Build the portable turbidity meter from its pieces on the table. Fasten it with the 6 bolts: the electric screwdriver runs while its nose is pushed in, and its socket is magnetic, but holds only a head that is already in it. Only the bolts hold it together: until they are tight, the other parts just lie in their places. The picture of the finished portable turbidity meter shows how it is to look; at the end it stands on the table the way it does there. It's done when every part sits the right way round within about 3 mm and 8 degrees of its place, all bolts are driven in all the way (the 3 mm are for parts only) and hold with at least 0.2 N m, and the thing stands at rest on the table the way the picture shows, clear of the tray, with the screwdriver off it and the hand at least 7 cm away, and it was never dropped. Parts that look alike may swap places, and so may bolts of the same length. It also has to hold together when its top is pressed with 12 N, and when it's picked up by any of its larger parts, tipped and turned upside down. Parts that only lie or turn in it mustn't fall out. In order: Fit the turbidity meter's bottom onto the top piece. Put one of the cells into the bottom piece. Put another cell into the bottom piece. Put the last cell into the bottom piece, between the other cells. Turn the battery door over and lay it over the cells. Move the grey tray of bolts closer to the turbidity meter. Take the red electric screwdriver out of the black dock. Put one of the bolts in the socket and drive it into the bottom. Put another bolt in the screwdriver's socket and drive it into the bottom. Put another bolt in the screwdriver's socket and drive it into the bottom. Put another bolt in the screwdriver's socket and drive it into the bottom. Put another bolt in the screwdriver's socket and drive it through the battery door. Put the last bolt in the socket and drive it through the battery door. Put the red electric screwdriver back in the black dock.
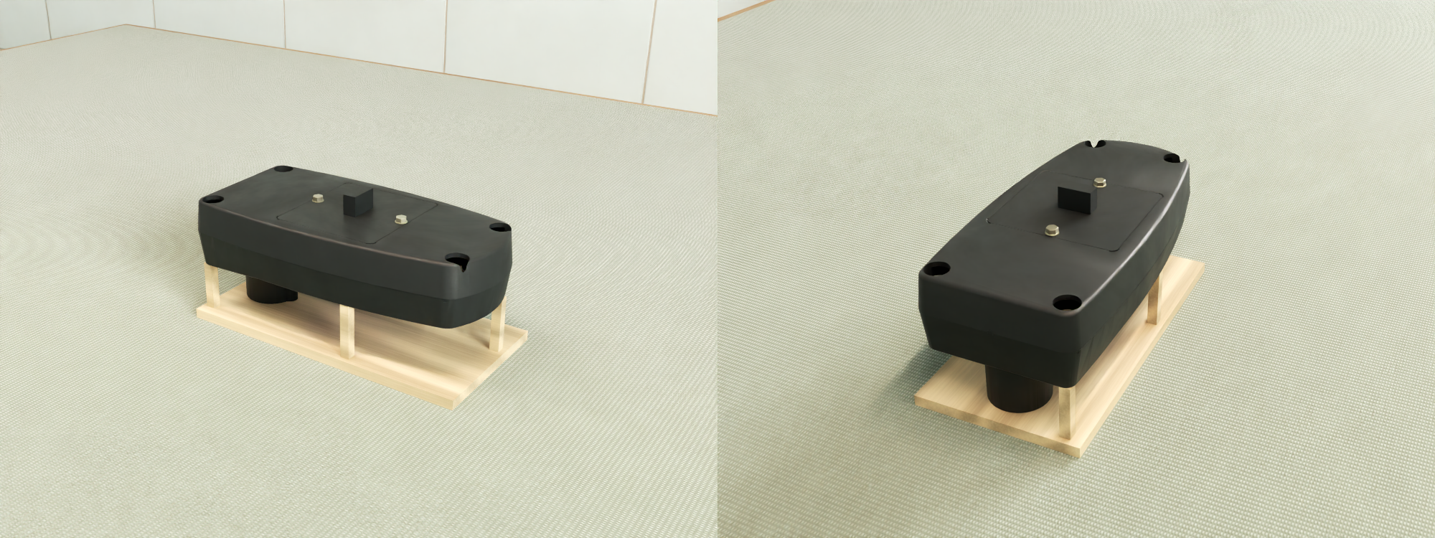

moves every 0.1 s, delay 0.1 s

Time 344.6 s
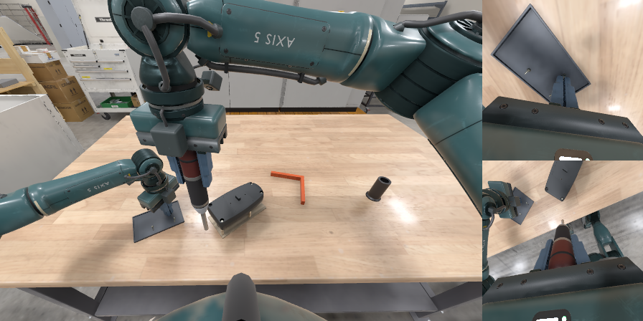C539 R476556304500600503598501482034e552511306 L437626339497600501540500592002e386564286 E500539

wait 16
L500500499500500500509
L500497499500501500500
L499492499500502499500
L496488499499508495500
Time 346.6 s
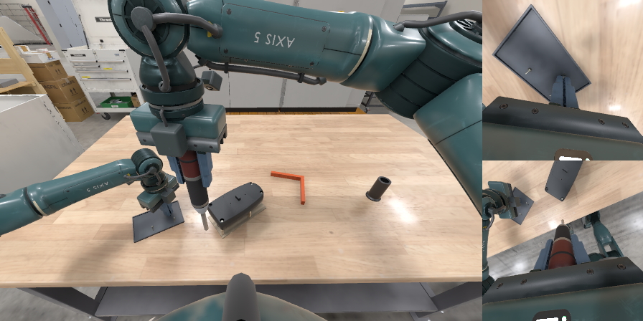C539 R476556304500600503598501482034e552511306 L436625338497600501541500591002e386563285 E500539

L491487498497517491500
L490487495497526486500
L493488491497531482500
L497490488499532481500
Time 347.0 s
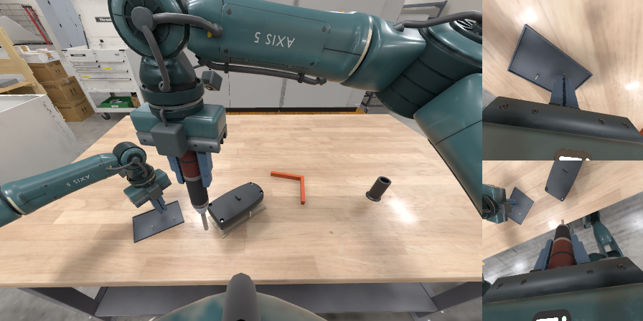C539 R476556304500600503598501482034e552511306 L433620337513599496565495575003e381561282 E500539

L501492486502532480500
L505493484504532478500
L508492483506531477500
L509491484509529476500
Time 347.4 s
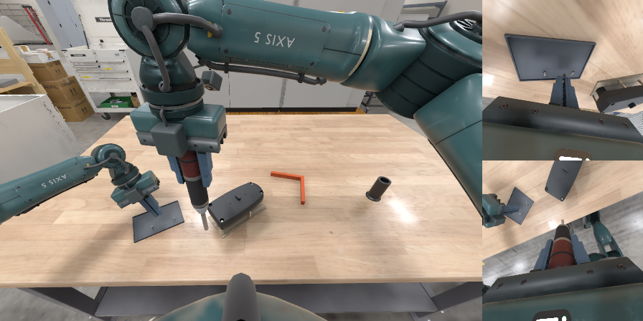C539 R476556304500600503598501482034e552511306 L433617331539591486587468537003e377561276 E500539

L510490484511528476500
L511490484514527475500
L511489484516525475500
L512488484518522474500
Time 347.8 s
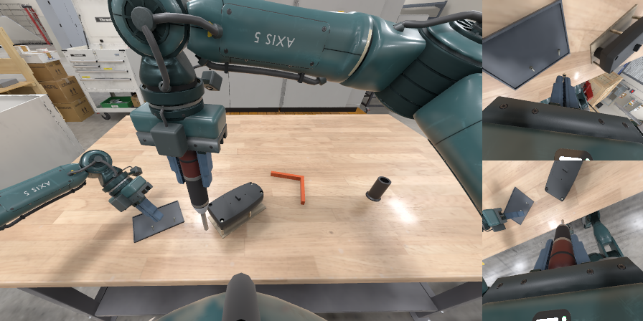C539 R476556304500600503598501482034e552511306 L438613325563575480576435493003e374563270 E500539

L514487485520520474500
L515487486523518474500
L517487487525515475500
L518487488526512475500
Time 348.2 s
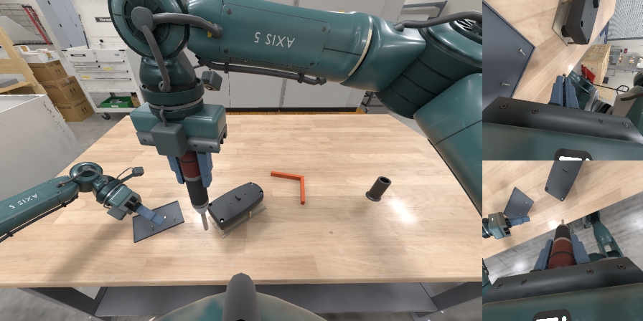C539 R476556304500600503598501482034e552511306 L444608319582553479539421452003e372565263 E500539

L520488488528510476500
L522489488530507477500
L525490488532504478500
L531491488533502480500
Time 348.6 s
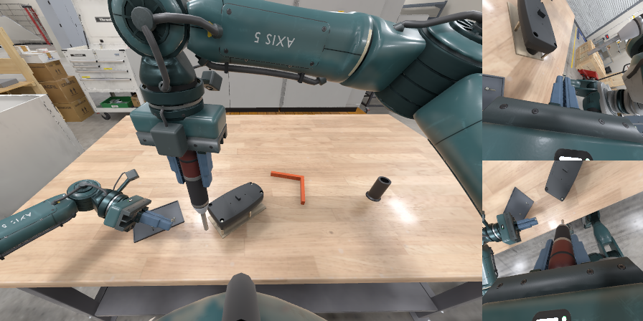C539 R476556304500600503598501482034e552511306 L454602314595529485505442419003e371569257 E500539

L537492488533499482500
L540494488529497485500e507520489
L538498489523496489500
L531500491517497493500
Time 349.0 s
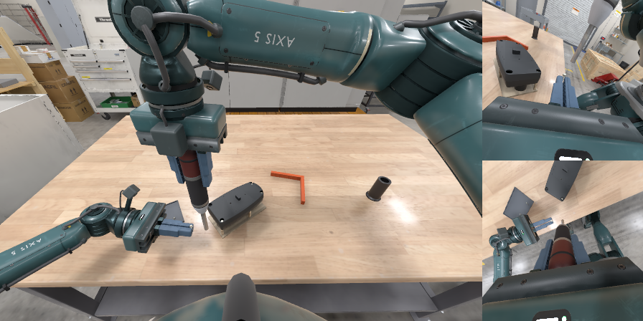C539 R476556304500600503598501482034e552511306 L470598309600508496497483401003e373576250 E500539

L520500494510498496500
L510500496505499498500
L504500498
hold
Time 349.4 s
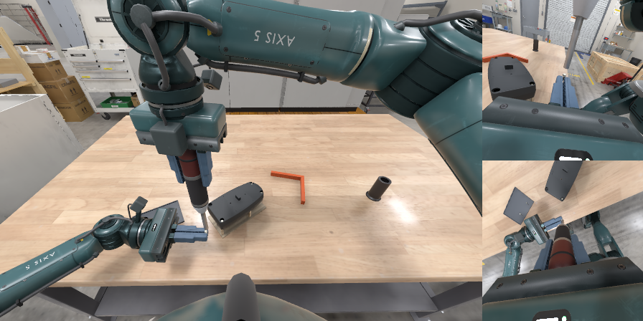C539 R476555304500600503598501482034e552511306 L477598306600502499499498400003e376582248 E500539

hold
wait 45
R500500500
R500504499
R499508499
